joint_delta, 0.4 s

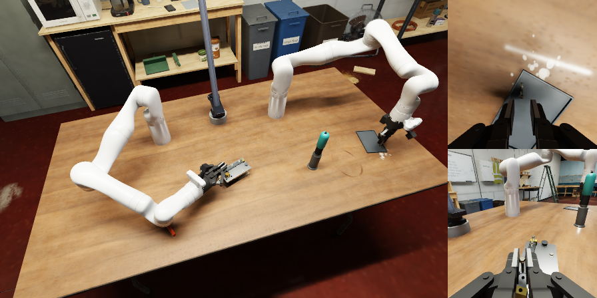R joints -35 99 -74 85 10 70 103, 412 -84 103, -55 83 -13, 83 55 -3, 8. L joints -77 73 -75 83 70 79 163, 446 713 51, 0 0 -100, 27 -96 0, 22. Camera 1001 -186 923, -64 13 -76, 26 96 -5

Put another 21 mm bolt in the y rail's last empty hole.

R501503503496502502503492
